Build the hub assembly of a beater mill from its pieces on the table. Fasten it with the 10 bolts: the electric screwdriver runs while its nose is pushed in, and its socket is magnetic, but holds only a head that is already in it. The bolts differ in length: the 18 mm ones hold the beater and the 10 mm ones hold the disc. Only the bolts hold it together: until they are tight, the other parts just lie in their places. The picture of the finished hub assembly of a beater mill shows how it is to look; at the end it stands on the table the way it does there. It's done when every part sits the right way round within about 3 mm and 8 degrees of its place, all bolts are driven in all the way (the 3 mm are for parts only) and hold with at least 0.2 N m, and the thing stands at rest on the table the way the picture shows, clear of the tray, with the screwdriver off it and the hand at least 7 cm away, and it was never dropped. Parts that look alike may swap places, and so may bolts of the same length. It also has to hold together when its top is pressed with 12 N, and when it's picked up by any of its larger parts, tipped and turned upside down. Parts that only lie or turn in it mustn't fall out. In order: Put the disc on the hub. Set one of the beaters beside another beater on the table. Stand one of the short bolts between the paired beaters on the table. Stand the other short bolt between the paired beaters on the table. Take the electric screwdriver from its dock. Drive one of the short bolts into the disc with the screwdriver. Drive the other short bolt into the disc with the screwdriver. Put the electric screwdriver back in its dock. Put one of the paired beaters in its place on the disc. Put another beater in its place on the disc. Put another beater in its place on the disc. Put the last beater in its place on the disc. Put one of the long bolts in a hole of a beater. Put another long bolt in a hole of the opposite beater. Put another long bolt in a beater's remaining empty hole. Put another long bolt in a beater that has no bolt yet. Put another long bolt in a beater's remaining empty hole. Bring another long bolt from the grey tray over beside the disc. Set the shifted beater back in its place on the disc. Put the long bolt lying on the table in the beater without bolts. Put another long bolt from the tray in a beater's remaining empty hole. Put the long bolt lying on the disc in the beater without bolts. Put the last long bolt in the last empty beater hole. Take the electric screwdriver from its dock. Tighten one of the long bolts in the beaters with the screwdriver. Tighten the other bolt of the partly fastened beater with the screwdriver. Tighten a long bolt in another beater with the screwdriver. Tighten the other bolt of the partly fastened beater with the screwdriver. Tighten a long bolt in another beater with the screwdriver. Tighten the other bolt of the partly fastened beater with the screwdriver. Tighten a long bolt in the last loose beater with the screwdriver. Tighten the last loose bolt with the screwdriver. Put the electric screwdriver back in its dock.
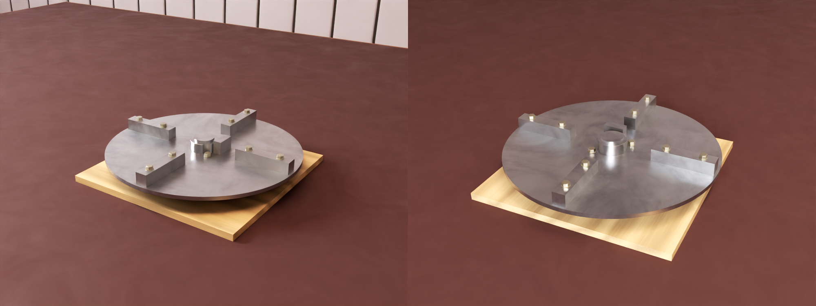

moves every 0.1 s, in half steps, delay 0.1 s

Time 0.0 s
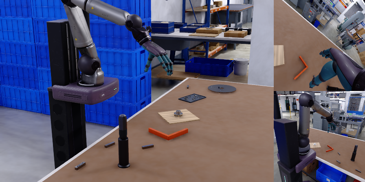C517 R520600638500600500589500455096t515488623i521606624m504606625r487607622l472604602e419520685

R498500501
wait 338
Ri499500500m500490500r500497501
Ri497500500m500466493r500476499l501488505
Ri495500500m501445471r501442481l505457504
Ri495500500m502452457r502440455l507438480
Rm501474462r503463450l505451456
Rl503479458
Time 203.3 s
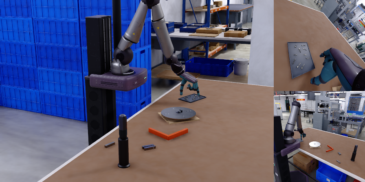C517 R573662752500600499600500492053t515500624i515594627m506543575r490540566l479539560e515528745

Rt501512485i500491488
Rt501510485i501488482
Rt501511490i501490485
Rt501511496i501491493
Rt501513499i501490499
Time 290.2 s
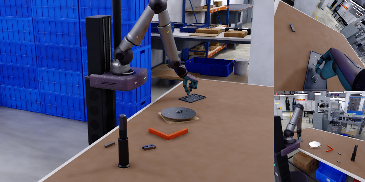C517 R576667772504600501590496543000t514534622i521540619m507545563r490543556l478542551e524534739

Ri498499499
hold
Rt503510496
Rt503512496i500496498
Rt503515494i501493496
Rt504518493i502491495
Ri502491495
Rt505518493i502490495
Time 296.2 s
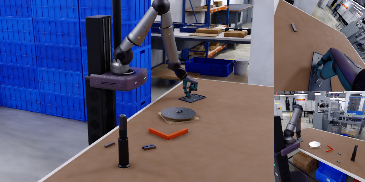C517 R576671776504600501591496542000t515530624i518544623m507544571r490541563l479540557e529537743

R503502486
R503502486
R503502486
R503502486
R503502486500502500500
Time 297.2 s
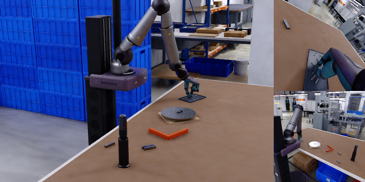C517 R578671771504600501594496533000t516530624i518545623m507544571r490541563l479540557e528537742

R495502492499534498500
R496502493499522498500t499501501i499506502m500500501r500500501l500500501
R496502498t499505500i498510502m500500503r500500502l500500502
R497502499t499506501i498511502r500500502
R497500502t500506500i499509501
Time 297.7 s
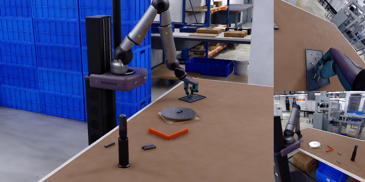C517 R577671770504600500599496516000t515533624i517549625m507544573r490541565l478539558e529535751

R497494502t500504500i499507500r500499501l500500501
R497488499
R495480489
R494480480t500499500
R492482477
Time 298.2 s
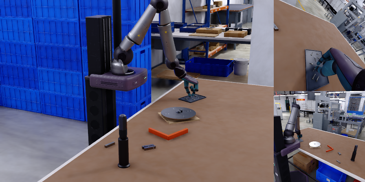C517 R577669769505600500599495516000t515538624i516556625m507544574r490540566l478539559e527534751

R492488481
hold
R497496495
hold
hold
hold
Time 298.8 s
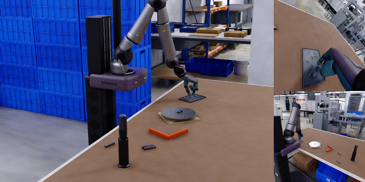C517 R576667766505600500599495516000t515537624i516557625m507544574r490540566l478539559e524532749

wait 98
R497496499
R499490498
R499484498
R499482498
R497484499
R497486499
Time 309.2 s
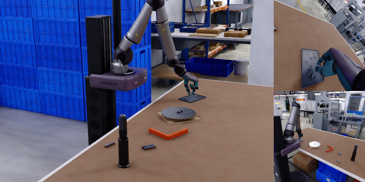C517 R576665766505600500599495516000t515537624i516557625m507544574r490540566l478539559e522531749

hold
hold
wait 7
Rt500497501i500504502
Rt500485503i499518503
Rt500468502i499534501
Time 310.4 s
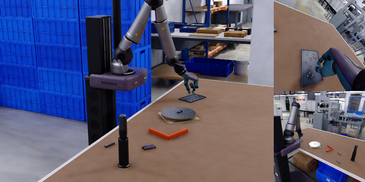C517 R576663766505600500599495516001t515535625i516560626m507544574r490540566l478539559e520530749

Rt500459498i499540497
Rt500465496i500531496
hold
hold
hold
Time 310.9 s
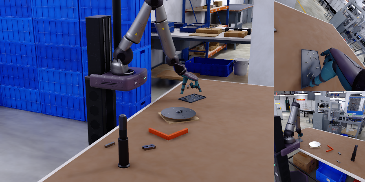C517 R576663766505600500599495516070t515488623i515604624m507544574r490540566l478539559e520530749

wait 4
Rt500504501i500496501
Rt500512501i500488501
Rt500514501i500488500
Rt500512498
Rt500510492i500491488
Rt501512485i501488482
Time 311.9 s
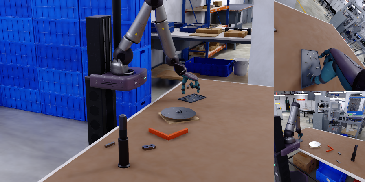C517 R576663766505600500599495516049t515502624i515590625m507544574r490540566l478539559e520530749

Rt501510485i501490484
Rt501512490i501491493
Rt501512496i501490499
Rt501510498i502488500
Rt501509499i502488500
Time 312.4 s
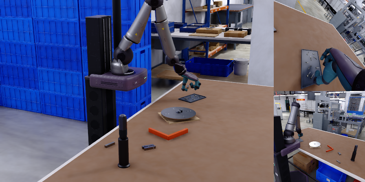C517 R576663766505600500599495516022t516520607i517572608m507544574r490540566l478539559e520530749

Ri501489500
Rt500504500i500495500
Rt500506500i500496500
Rt500507500
Rt500501498i501494497
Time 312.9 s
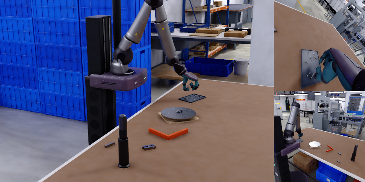C517 R576663766505600500599495516005t517531607i518559608m507544574r490540566l478539559e520530749

Rt502508494i503487492m500500497r500500498l501500498
Rt502515490i504482488r500500497
Rt502514492i503488492m500500497r500500497l501500497
Rt499497504i498508505m500500502r500500502l500500502
Rt499498503r500500502l500500502
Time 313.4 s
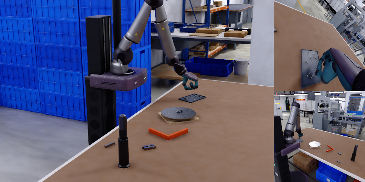C517 R576663766505600500599495516000t518539603i520550604m507544571r490540563l479540557e520530749

hold
Rm499500502r500500501
hold
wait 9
R497494499
R497486499499496496500
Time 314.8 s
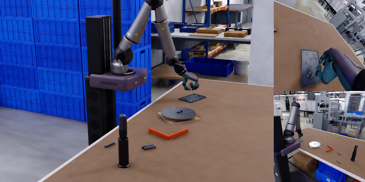C517 R576663766505600500599495516000t517537606i518557608m506544575r490540566l479539559e520530749

R497478499497492492500
R497474499497484485500
R496478501496478479500
R494484499495472474500
R496492501495468474500
